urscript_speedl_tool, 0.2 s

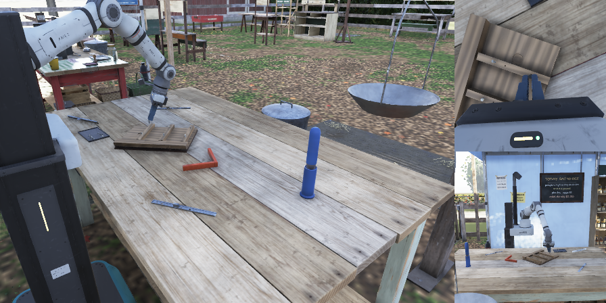R -355 498 1393, -37 92 -12, -30 1 95, 6. Base. Camera 578, 0 44 90, 100 0 0

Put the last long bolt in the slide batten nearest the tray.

speedl(in_tool([-0.011, 0.004, 0.009, 0.00, 0.00, 0.00]), a=5)
rq_move(255)
set_base([0.000, 0.000, 0.00])
